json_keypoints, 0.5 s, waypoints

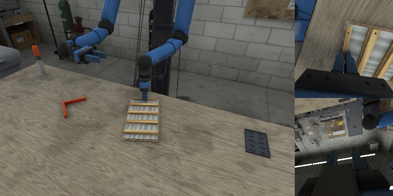R 568 -51 302, 0 100 0, -100 0 1, 42. L 429 112 29, 0 0 -100, 93 37 0, 10. Base. Camera 1240 504 665, -74 -34 -58, -42 91 1
{"right": {"points": [568.5, -170.9, 302.1, 599.1, -50.8, 301.4, 537.0, -51.0, 301.8]}, "left": {"points": [429.6, 111.8, 149.0, 443.4, 117.7, 29.0, 415.6, 106.7, 29.0]}, "base": [0.0, 0.0, 0.000]}

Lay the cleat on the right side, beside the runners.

{"right": {"points": [568.9, -171.2, 301.6, 599.5, -51.1, 301.0, 537.4, -51.3, 301.4]}, "left": {"points": [428.7, 112.0, 148.7, 450.0, 120.8, 28.7, 407.3, 103.9, 28.7]}}
